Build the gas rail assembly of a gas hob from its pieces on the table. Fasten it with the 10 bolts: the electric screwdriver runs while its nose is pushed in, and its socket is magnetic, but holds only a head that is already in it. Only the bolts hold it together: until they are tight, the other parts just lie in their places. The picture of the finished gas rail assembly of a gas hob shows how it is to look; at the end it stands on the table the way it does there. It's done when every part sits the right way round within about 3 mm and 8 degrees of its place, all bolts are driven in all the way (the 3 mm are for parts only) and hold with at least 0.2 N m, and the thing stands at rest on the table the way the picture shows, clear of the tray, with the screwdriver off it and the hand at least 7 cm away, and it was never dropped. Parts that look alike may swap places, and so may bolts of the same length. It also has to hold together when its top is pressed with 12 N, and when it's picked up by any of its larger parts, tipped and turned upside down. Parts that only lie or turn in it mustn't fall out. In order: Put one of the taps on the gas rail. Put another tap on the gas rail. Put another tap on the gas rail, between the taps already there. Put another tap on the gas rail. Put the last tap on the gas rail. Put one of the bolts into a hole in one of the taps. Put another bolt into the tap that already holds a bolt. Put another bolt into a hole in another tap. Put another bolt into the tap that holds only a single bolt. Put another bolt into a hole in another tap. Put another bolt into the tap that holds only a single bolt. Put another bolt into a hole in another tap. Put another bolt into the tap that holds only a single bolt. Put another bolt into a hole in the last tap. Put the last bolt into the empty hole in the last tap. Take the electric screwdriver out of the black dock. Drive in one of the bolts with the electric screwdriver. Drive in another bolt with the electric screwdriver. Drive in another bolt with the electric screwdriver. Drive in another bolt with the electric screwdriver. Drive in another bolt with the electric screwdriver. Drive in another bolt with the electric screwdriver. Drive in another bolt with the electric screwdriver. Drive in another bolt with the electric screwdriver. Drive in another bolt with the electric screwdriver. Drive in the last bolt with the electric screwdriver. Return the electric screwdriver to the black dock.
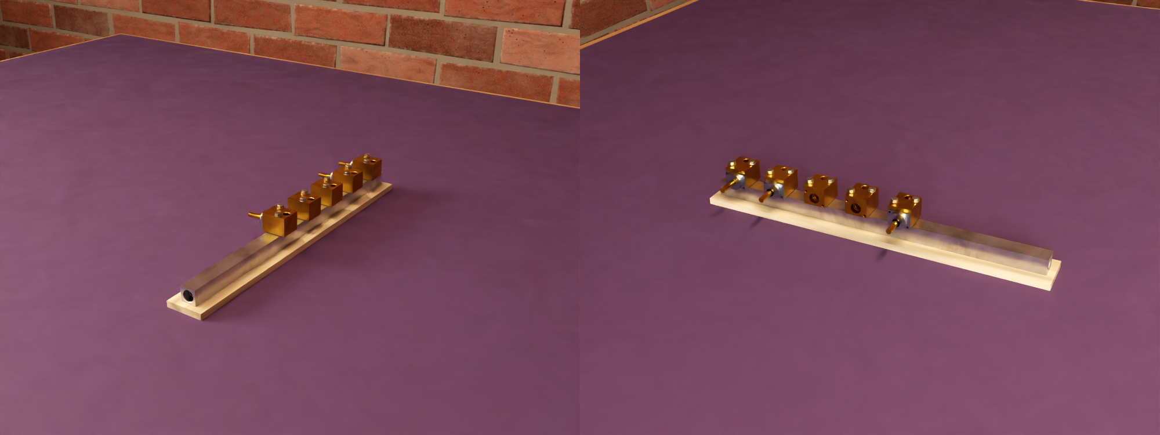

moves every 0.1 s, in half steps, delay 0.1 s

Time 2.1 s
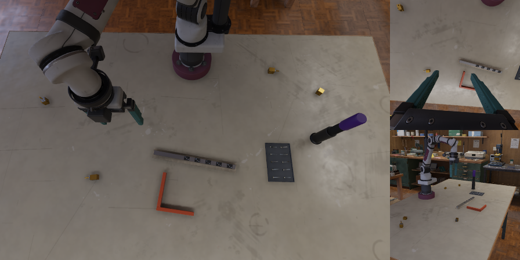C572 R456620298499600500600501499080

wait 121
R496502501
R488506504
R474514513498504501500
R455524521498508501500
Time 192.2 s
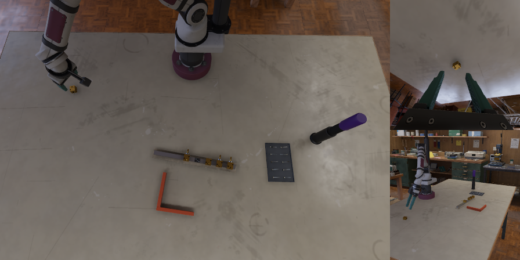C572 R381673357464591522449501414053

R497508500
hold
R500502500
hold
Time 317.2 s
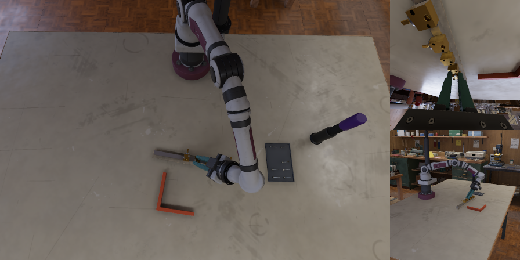C572 R502680283445577533450501414013

hold
hold
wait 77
R500496500
R502488499
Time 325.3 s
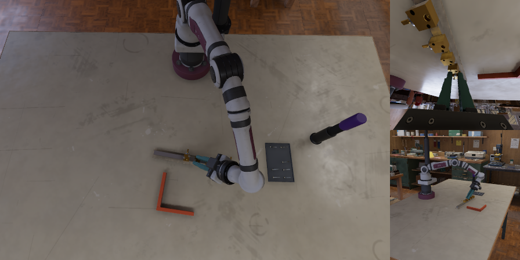C572 R502680283445577533450501414013

R512474498499500498500
R524464498498498494500
R550470495495492478500
R575482494493488462503
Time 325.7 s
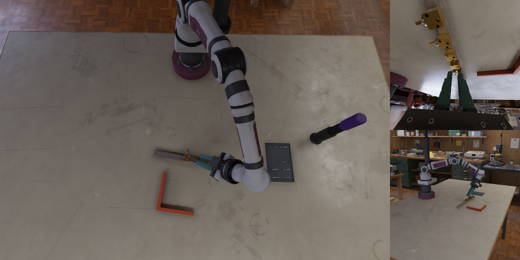C572 R506675282447579531451502413013

R585492493489486455500
R583498492488486450500
R585500491488484450500
R585500491487484449500
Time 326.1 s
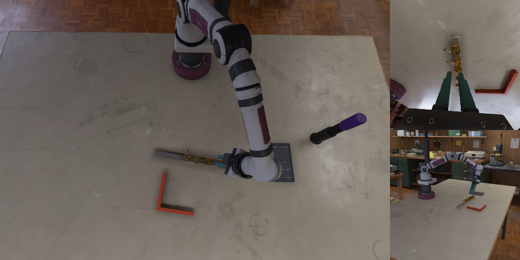C572 R523673280473594520463509408016

R583500492489484448500
R583500492489484448500
R582500490489484448500
R582498490489486448500
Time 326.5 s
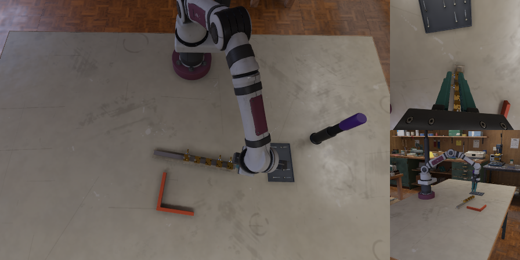C572 R542673279507599511479512403016

R582502490489486448500
R583506492489484448500
R583512492489484448500
R579518490487484449500
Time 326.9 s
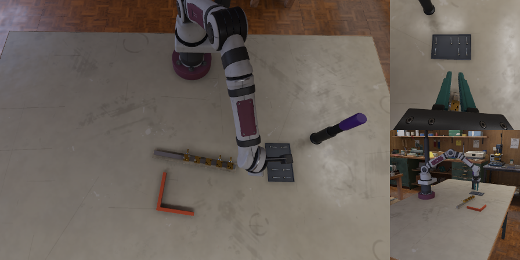C572 R560674277541591506494509401016

R572530491487486452500
R564540490489488458500
R543546493493492469500
R523546497
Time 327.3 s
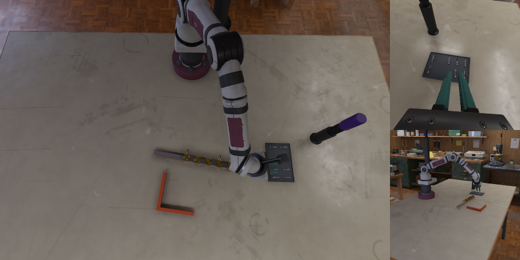C572 R574681275567574505506501400016

R509532498498500494500
R502518499
hold
hold
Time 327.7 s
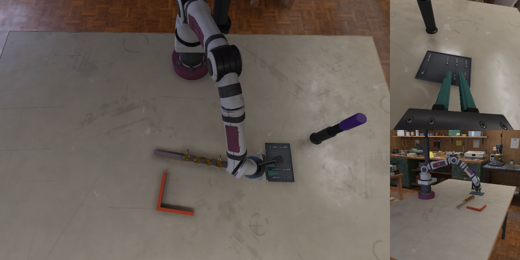C572 R576687275570571505507500400016

hold
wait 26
R500508500
R501516502
R500514500
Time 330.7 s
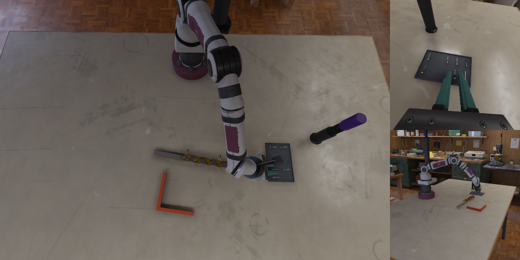C572 R576688275570571505507500400016

R500508500
R500504500
hold
R500500500500500500484
hold
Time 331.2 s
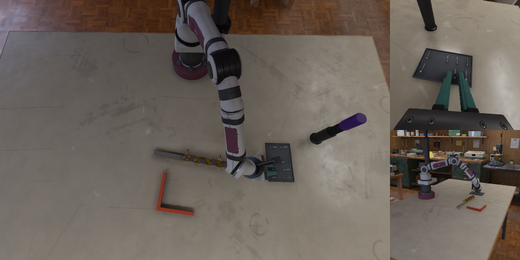C572 R576690275570571505507500400016

hold
hold
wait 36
R500498500
R500494500
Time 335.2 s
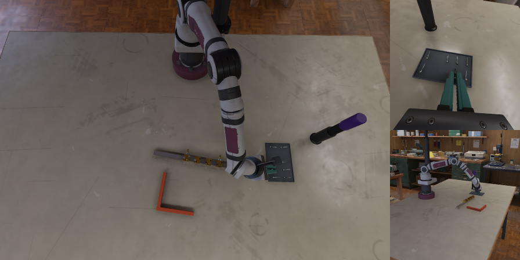C572 R576690275570571505507500400006

R491482502501502504500
R477464503500502510500
R457458507500502523500
R437464507504504540500
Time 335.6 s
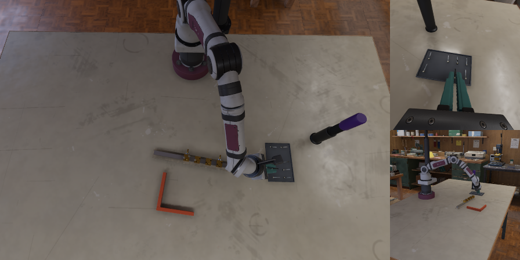C572 R574686275568574504506500400006

R424472507506506552500
R418480510504508556500
R418484512504508556500
R418484510505508557500
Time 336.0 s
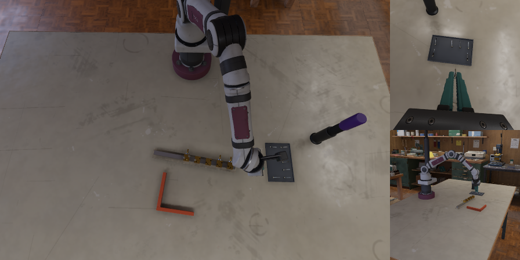C572 R559679277541591503501503400006

R415484509504508559500
R415482509504508559500
R416484511505508557500
R416484511505508557500
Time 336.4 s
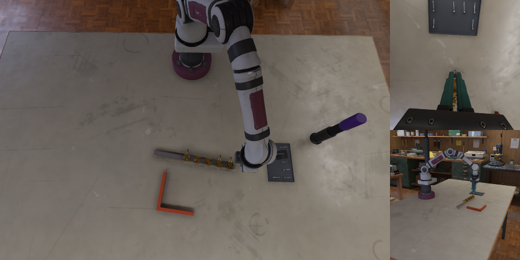C572 R541676279502600505493505400006

R416484511504508559500
R416484511502508557500
R416486511502508557500
R415490509503508554500
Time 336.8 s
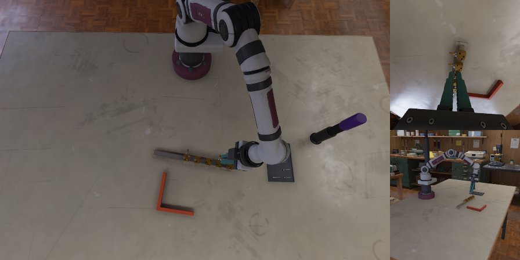C572 R523672282463593508486503401006

R427502508502506544500
R445520506503504529500
R467526504501502514500
R487520503
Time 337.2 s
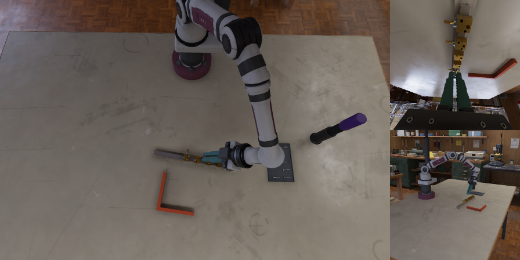C572 R508673284438577512481500402006

R498510501
hold
hold
hold
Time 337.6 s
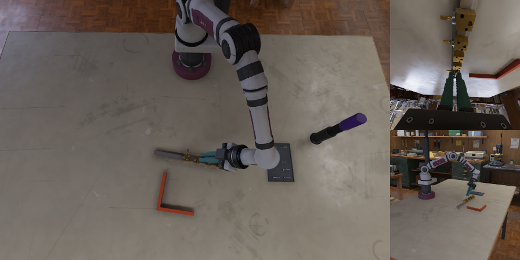C572 R506675284436576513481500402006

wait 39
R500504500
R500508500
R500510500
R500510500
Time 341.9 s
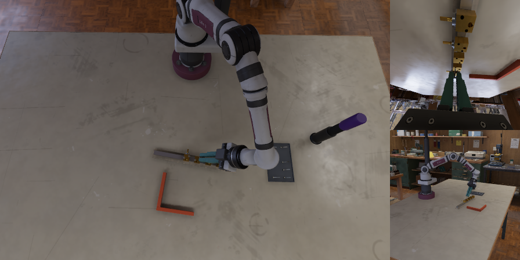C572 R506677284436576513480500402006

hold
R502502499
hold
R500502500
hold
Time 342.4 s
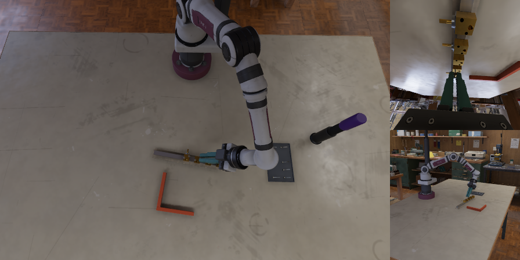C572 R506678284436576513480500402006

hold
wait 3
R500502500
R500510500
R500516500
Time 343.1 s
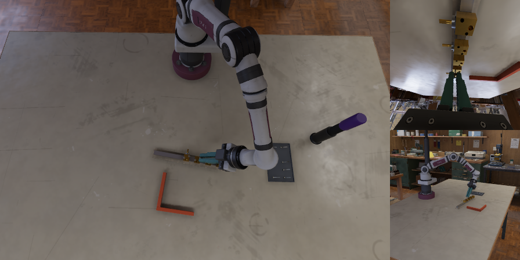C572 R506678284436576513480500402006

R499518498
R499512498500500500515
R500506500500500500507
hold
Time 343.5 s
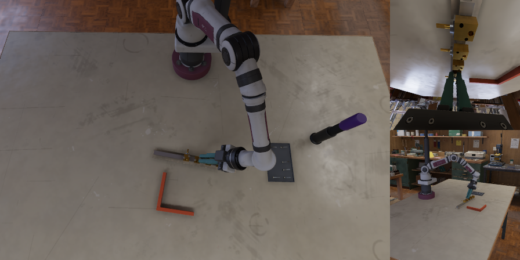C572 R506681284436576513480500402006

hold
hold
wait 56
R500496500
R503492500
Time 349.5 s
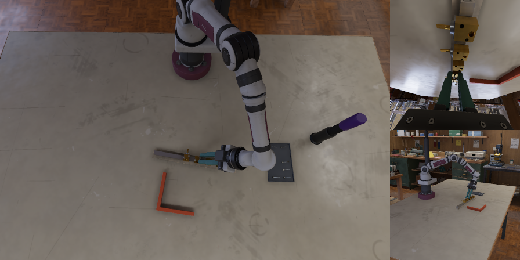C572 R506682284436576513481500402013

R512478498502494499500
R522464495503488500500
R532468492507474499500
R541482490512458498500
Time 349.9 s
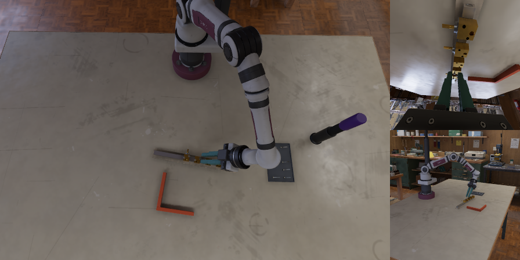C572 R508677283436576511485501401013

R542492489513450497500
R542498489513448497503
R541498490515448496500
R539500491515448496500
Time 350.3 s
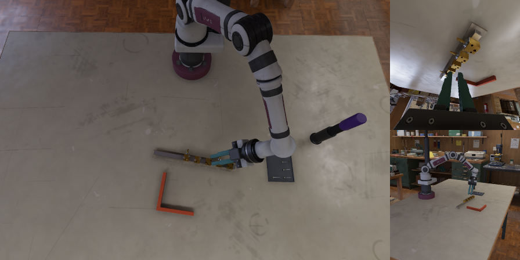C572 R518675281436577495519510402013

R541500490513448497496
R541500490513450497500
R539500491515450496500
R538500493515448496500
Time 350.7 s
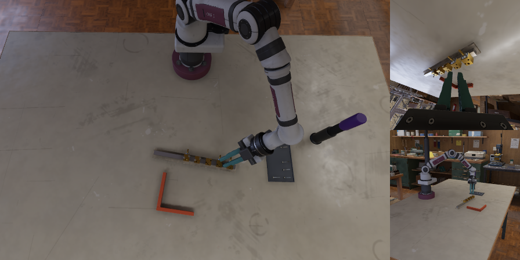C572 R527675279442579480555519418012

R539498491512448496500
R539500491512450496500
R539500491515450496500
R541498490515448496500
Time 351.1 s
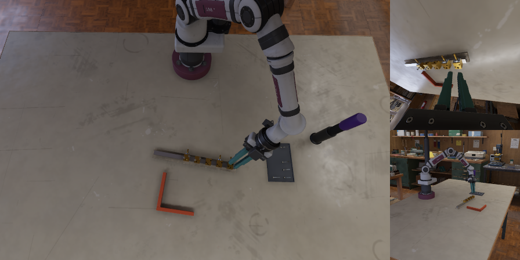C572 R535675277455583468582524447012

R539500491515448496500
R538500490513448497500
R538498490512448496500
R539500491513448494500
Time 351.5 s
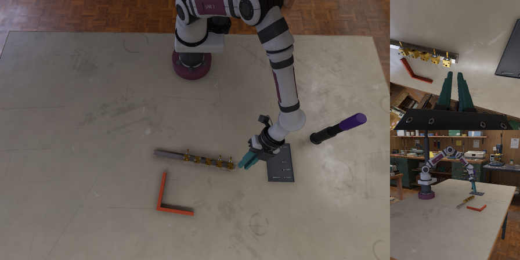C572 R544675275470588463595526485012

R541500490515448496500
R541500490513448497500
R539502491513450497500
R537504491513452497500
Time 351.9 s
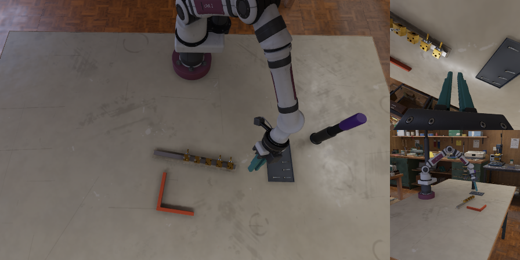C572 R553675274487592464594523525012

R537504491512452496500
R537504491512452496500
R537506491512452496500
R535508492512452496500
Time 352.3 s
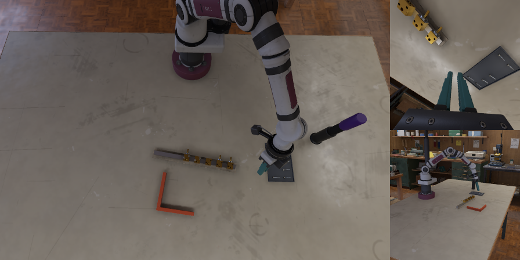C572 R561676272501596471580517558012

R535510492513450497500
R537510491513448497500
R538516490512448496500
R538526490512448496500
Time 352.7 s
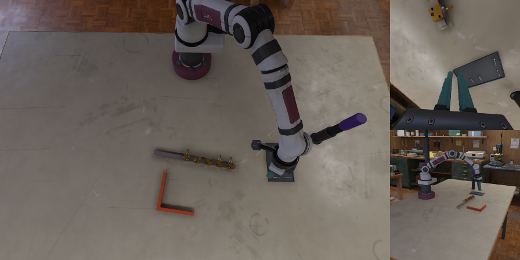C572 R568678271511598483554508584012

R531536493510460497500
R521542494506476498500
R512534496502488499500
R504520499
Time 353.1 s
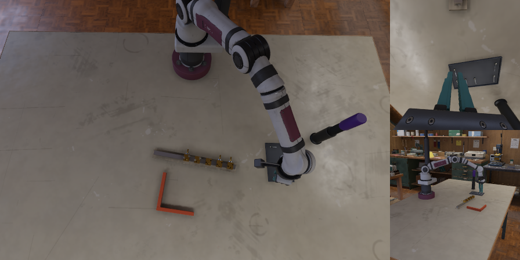C572 R575684269516599495528500596012

R502508499
hold
hold
hold
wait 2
